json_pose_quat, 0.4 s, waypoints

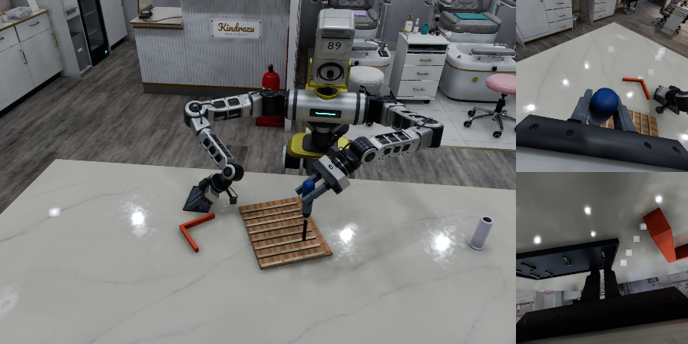R 404 -458 20, 11 -73 -68, 99 15 0, 9. L 600 -56 259, 42 -74 -53, -87 -49 0, 34. Base. Camera 1492 -57 940, -82 -12 -57, -15 99 0
{"right": {"position": [0.404, -0.458, 0.020], "rotation": [0.302, 0.597, 0.695, -0.263], "gripper": 0.009}, "left": {"position": [0.600, -0.056, 0.259], "rotation": [0.247, 0.754, -0.441, 0.420], "gripper": 0.034}, "base": [0.000, 0.000, 0.000]}

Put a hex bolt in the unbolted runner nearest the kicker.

{"right": {"position": [0.404, -0.458, 0.017], "rotation": [0.301, 0.598, 0.695, -0.262]}, "left": {"position": [0.600, -0.056, 0.260], "rotation": [0.246, 0.755, -0.440, 0.420], "gripper": 0.000}}
